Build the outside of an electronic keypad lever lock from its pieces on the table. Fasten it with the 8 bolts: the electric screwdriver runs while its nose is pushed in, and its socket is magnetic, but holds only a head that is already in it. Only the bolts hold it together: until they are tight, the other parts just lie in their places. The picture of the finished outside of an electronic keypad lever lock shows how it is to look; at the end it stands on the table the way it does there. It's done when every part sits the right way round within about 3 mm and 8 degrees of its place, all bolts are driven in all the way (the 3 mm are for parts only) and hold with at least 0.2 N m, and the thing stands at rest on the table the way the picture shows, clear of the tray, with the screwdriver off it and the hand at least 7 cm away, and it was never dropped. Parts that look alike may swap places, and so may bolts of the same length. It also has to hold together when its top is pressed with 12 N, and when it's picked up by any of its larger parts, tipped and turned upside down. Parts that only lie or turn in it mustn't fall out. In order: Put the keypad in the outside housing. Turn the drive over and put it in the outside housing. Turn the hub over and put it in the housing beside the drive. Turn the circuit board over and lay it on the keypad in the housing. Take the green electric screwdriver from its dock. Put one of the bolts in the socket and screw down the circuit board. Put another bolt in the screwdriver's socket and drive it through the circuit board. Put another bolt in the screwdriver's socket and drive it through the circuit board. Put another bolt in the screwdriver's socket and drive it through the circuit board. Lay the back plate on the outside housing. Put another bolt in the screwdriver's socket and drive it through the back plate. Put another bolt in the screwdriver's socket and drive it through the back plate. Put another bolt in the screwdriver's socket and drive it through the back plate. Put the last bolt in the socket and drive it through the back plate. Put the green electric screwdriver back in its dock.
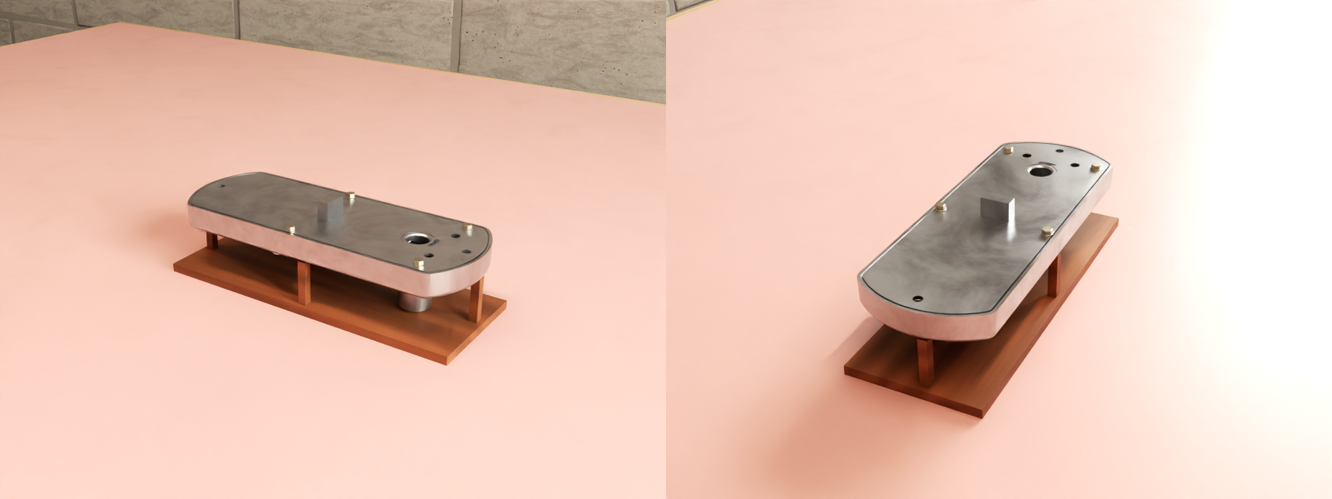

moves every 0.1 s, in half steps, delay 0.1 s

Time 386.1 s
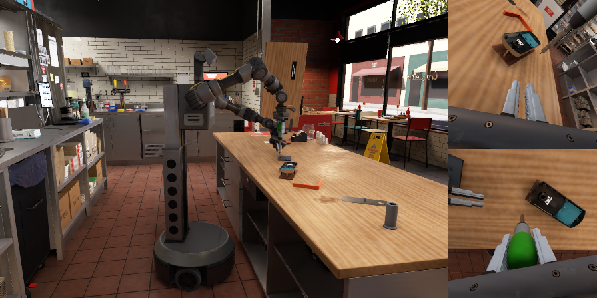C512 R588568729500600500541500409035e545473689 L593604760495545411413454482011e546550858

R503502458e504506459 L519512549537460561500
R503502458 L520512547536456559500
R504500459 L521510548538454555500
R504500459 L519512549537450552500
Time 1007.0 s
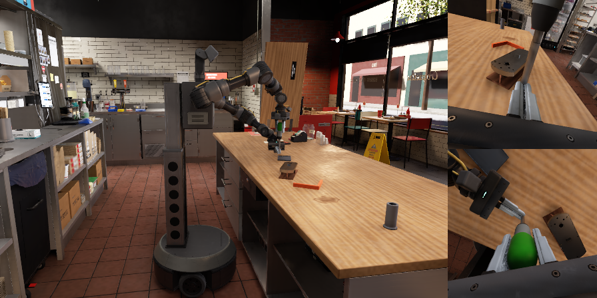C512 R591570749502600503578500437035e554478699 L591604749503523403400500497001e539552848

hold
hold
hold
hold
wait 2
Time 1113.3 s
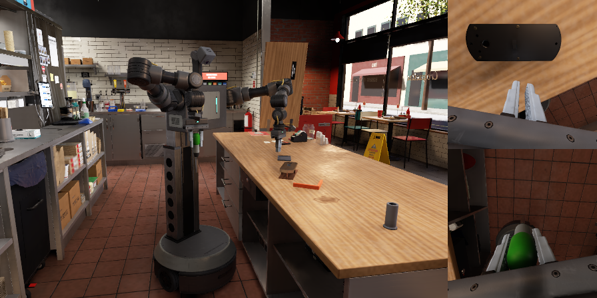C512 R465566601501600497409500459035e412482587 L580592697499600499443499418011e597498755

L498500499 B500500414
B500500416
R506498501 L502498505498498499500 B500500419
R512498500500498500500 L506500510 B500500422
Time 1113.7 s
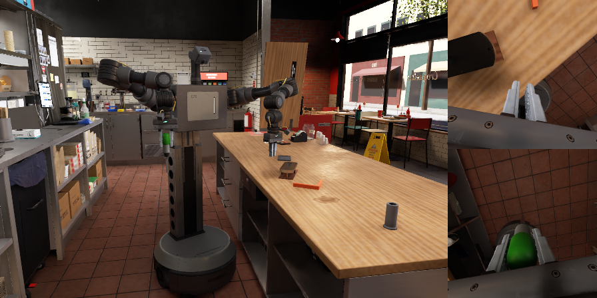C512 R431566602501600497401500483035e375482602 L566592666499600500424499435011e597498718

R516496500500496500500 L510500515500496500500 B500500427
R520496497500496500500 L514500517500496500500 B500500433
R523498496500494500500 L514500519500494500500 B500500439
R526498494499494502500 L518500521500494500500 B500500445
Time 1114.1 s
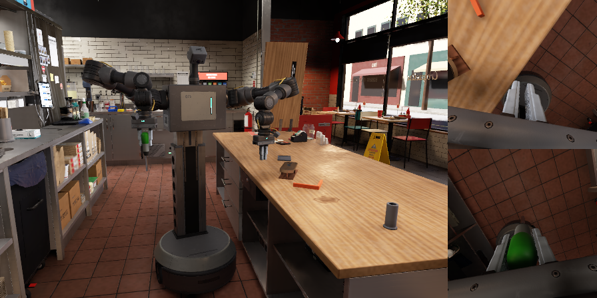C512 R407566608500600497400501501035e351481619 L551592646500600500413499450011e591498689

R527498492499494502500 L520500522500494500500 B500500452
R531498490500494500500 L523500524500494500500 B500500460
R534498489500492500500 L525500525500494500500 B500500469
R535496485500492500500 L528500527500492500500 B500500477
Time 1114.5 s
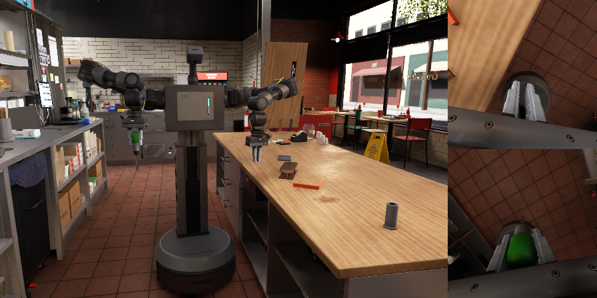C512 R395566613500600497401500510035e340480631 L543592637500600500409500458011e587498673

R535496485498492499500 L528500527500492500500 B500500485
R537498486500492500500 L530500528500492500500
R536498488500492500500 L528500527500492500500
R532498488500494500500 L523500524500492500500
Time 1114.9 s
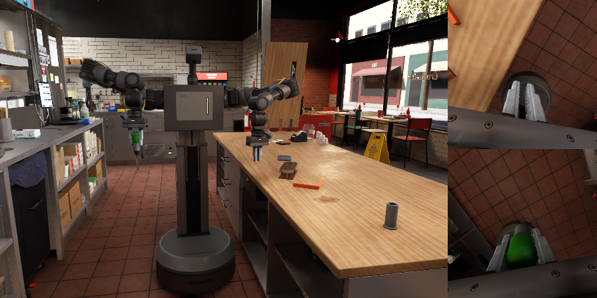C512 R397566612500600497400500508035e341479633 L544592639500600500410500457011e589499672

R521496491498496499500 L516500516
R509498496e511492497
hold
hold
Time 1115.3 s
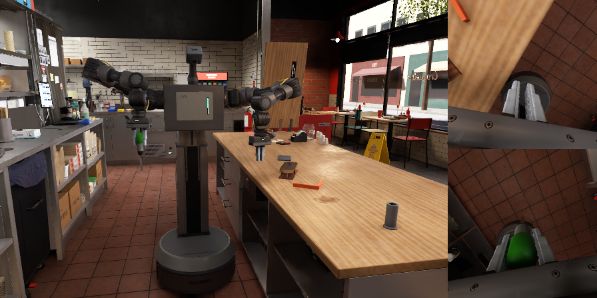C512 R401566610500600496400500505035e346478630 L548592642500600500411500454011e592499676

hold
hold
L501500503
hold
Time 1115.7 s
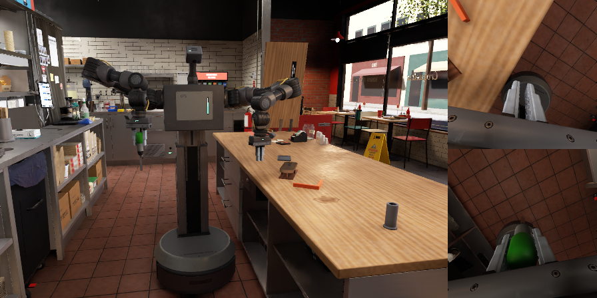C512 R401566610500600496400500505035e346478630 L547592642500600500411500454011e592499676

L500500500
hold
hold
hold
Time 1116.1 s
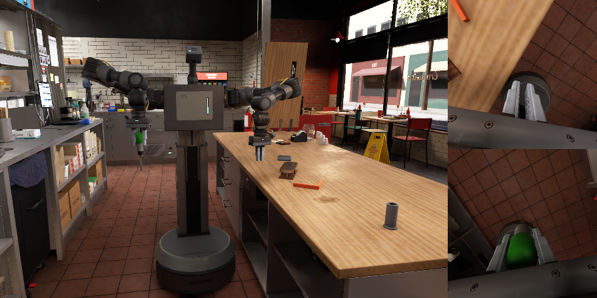C512 R401566610500600496400500505035e346478630 L547592642500600500411500454011e592499676

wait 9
B502500500
B506500500
B513500500
B520500500
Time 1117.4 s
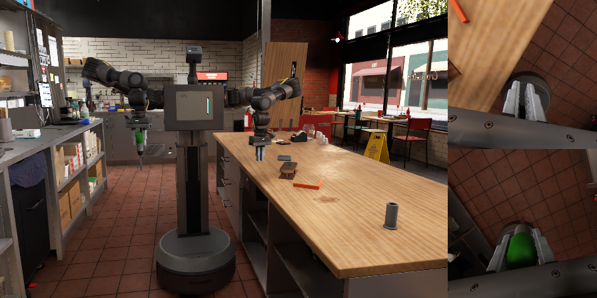C512 R401566609500600496400500505035e346478629 L548592641500600500411500454011e592499675

B526500500
B533500500
B539500500
B545500500
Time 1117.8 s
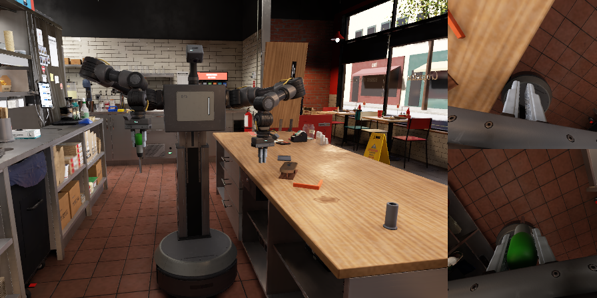C512 R404566597500600496400500505035e348478620 L550592629500600500411500454011e594499665

B550500500
B555500500
B560500500
B563500500
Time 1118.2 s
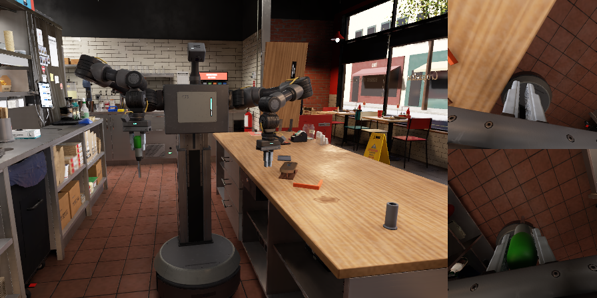C512 R409566576500600496400500505035e353478600 L555592608500600500411500454011e599499645

B567500500
B570500500
B573500500
B575500500
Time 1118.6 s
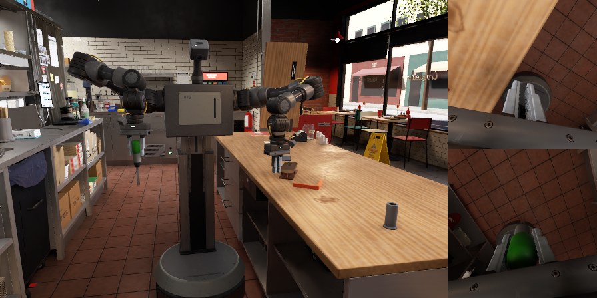C512 R415566549500600496400500505035e359478573 L561592581500600500411500454011e605499619

B576500500
B577500500
B576500500
L499498502 B577500500
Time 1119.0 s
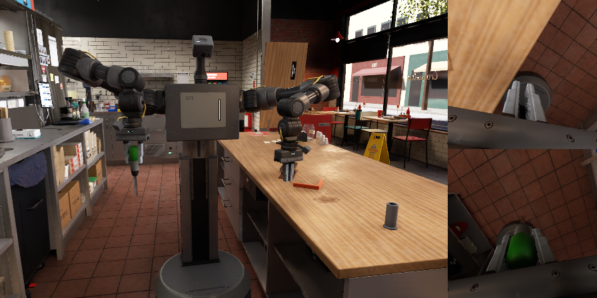C512 R422566518500600496400500505035e365478542 L568592550500600500411500454011e611499588

B576500500
B574500500
B572500500
B569500500
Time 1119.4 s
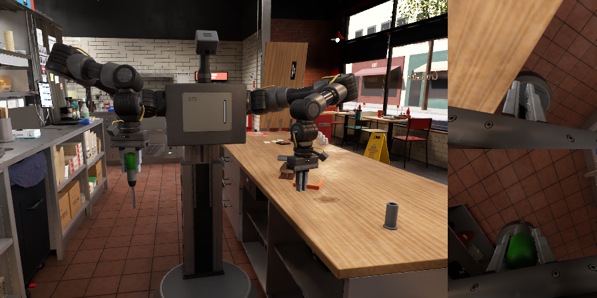C512 R428566487500600496400500505035e372478512 L574592519500600500411500454011e618499557

B566500500
B562500500
B556500500
B552500500
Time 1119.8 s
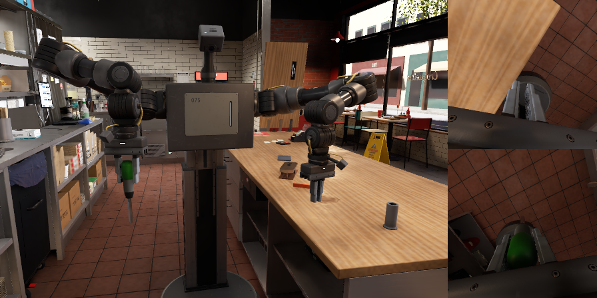C512 R434566461500600496400500505035e378478485 L580592493500600500411500454011e624499531

B547500500
B542500500
B535500500
B529500500
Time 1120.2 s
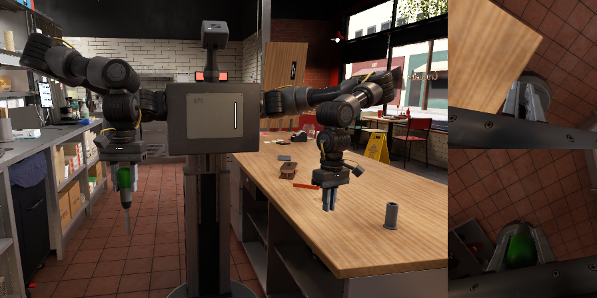C512 R438566443500600496400500505035e382478465 L584592475500600500411500454011e628499511

B523500500
B516500500
B509500500
B503500501
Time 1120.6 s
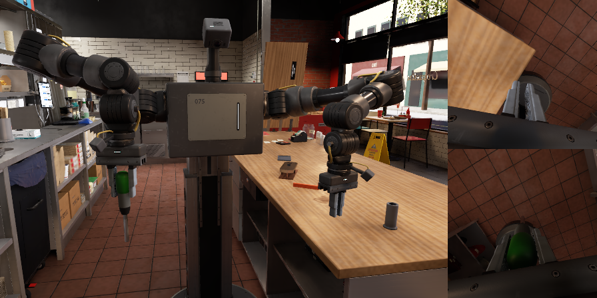C512 R440566434500600496400500505035e385478455 L586592466500600500411500454011e630499501

R504496502 L502498505 B500500505
R510496499500498500500 L508498511500498500500 B500500512
R522498494500496500500 L515500518500496500500 B500500520
R531498490500494500500 L522502521500494500500 B500500527
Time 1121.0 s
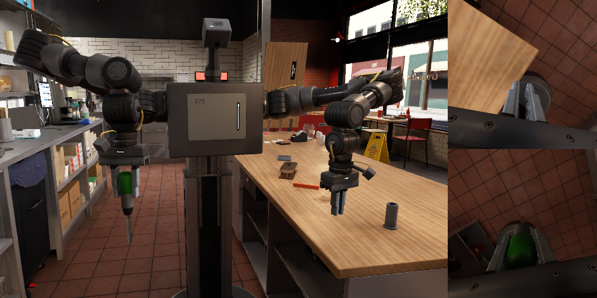C512 R444566433500600496400500502035e387478453 L589592469500600500413500451011e632499503

R534498491500492500500 L525502525500492500500 B500500533
R533496493500492500500 L522500526500492500500 B500500540
R531498494500494500500 L520498527500492500500 B500500547
R531498494498494499500 L517498528500494500500 B500500553
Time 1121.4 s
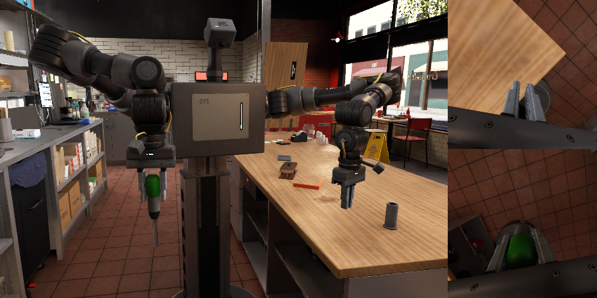C512 R464566427501600497401500487035e403478442 L602592485500600500421500439011e640500522

R530498496498494499500 L517500528500494500500 B500500558
R529498498500494500500 L515502527500494500500 B500500564
R527498501500494500500 L512500527500494500500 B500500569
R526496503499494502500 L509500525500494500500 B500500573
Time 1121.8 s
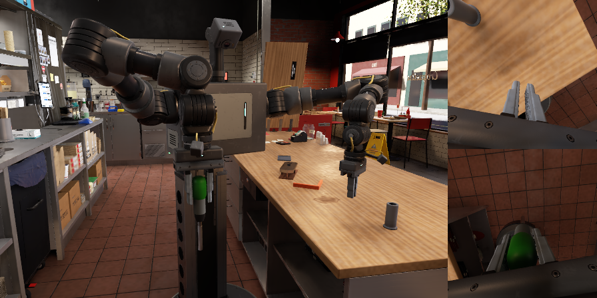C512 R493566425502600497406501467035e429477428 L615592511500600500436500423011e646501553

R523496504500494500500 L506500522 B500500577
R520496504500496500500 L505500521500496500500 B500500581
R518498505500496500500 L503498520500496500500 B500500584
R515498506 L502498517 B500500586
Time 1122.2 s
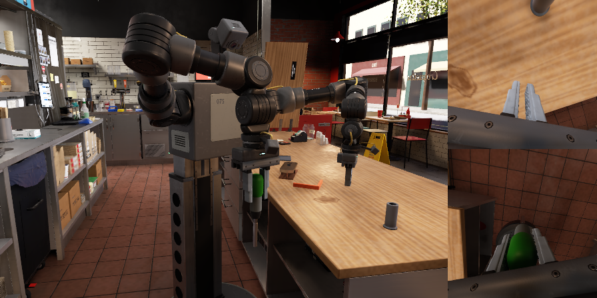C512 R527566430502600497417500444035e465477419 L624592545500600500458500409011e644501593

R511498506498498499500 L501500514500498500500 B500500587
R507498504498498499500 L499500511500498500500 B500500588
R504498505500498500500 L498498508 B500500588
B500500589
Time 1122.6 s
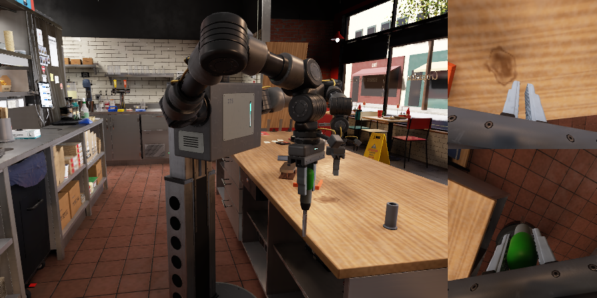C512 R561566445503600497436500423035e503477419 L623592581500600500483500401011e630502633

R501498503 B500500589
L499500502 B500500587
R496496498 L498500499 B500500585
R494496494 L501500494 B500500582
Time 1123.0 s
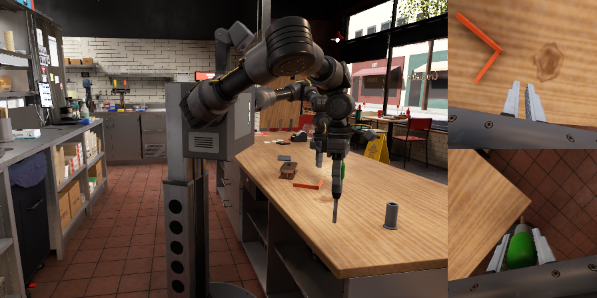C512 R588566467503600498457500410035e539477427 L614592615500600500509500400011e607502667

R491498491501502498500 L503498490500502500500 B500500579
R490498490 L505498487 B500500575
R489498487500504500500 L508500486500504500500 B500500571
R488498484500504500500e489494492 L509500484 B500500566
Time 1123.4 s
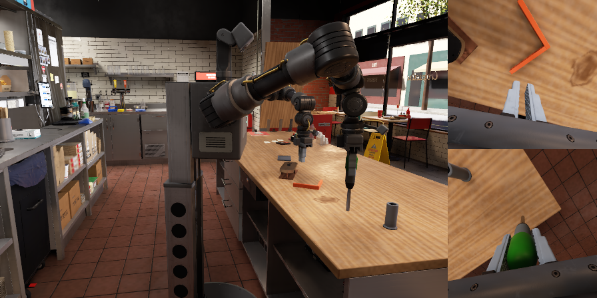C512 R605566490504600500477501403035e567477440 L599592639500600500530500405011e581502690

R489498483500504500500 L510500485500504500500 B500500561
R488496480500504500500 L512498482500504500500 B500500555
R487498477500506500500 L515498481500506500500 B500500551
R488500475500506500500 L518500480500506500500 B500500544
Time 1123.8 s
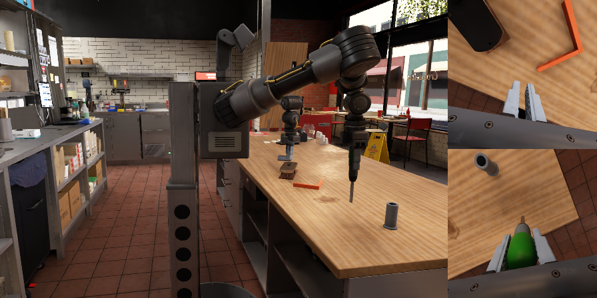C512 R614566507504600500491500400035e585477453 L587592654500600500543500410011e559501702

R489500474500506500500 L520500479501506498500e524490481 B500500537
R489498471500506500500 L521498478501506498500 B500500530
R488498468500506500500 L522498476500506500500 B500500523
R489498466500508500500 L522500476500508500500 B500500516
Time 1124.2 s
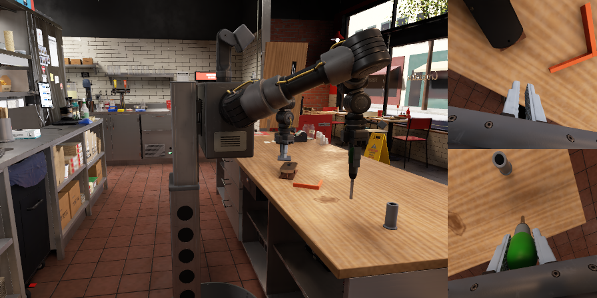C512 R617566515504600500497500400035e595477460 L581592660500600500549500413011e548500705

R488498468500508500500 L524500477500508500500 B500500508
R488498468500508500500 L524498477500508500500
R488498473500506500500 L521498478500506500500
R491498479 L514500483
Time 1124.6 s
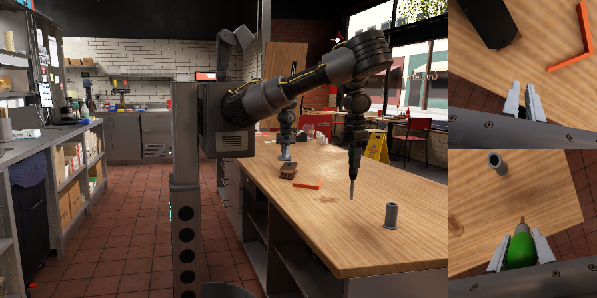C512 R616566511504600500494500400035e595478457 L584592658500600500546500411011e549500703

R495498488500502500500 L508500490500502500500
hold
hold
hold
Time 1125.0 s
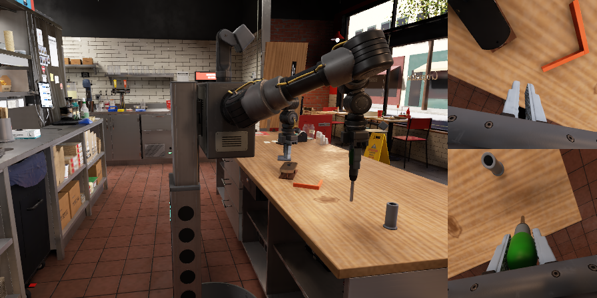C512 R615566509504600500493500400035e594479454 L585592656500600500545500410011e552500701

hold
hold
L500500500
hold
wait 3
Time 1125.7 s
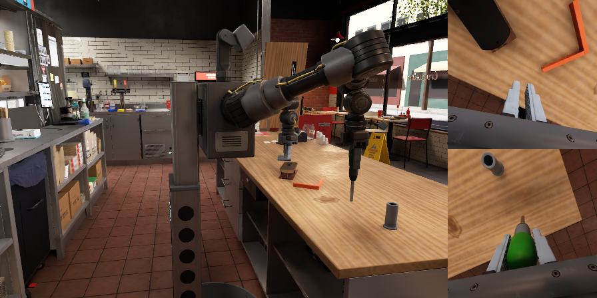C512 R615566509504600500493500400035e594479454 L586592656500600500545500410011e552500701

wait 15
R506496501 L498496499
R518494505 L500494500
R536494509 L500490500
R556492515 L500486500
